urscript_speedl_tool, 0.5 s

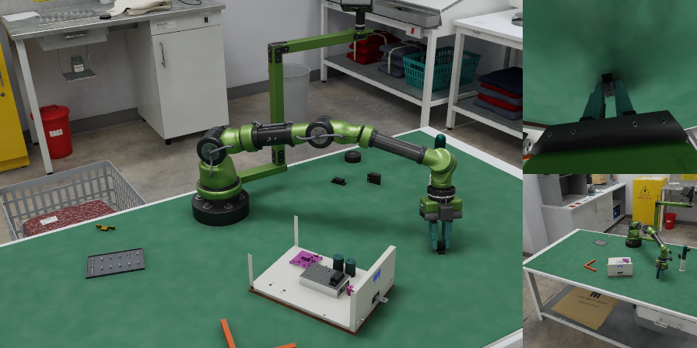R 426 885 1286, 2 98 -19, 100 0 7, 21. Camera 905, -2 46 89, 100 4 0

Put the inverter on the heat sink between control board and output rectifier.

speedl(in_tool([0.000, 0.000, -0.002, 0.00, 0.00, 0.00]), a=5)
rq_move(226)
